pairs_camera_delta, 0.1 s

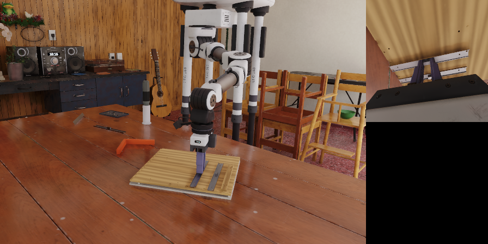R 57 146 968, -2 96 27, 27 -26 93, 17. Base. Camera 439, 2 -96 -27

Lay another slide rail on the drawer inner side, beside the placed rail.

position x=+0 y=+2 z=+1 grip=+5 | base forward=+0 left=+0 turn_left=+0.0
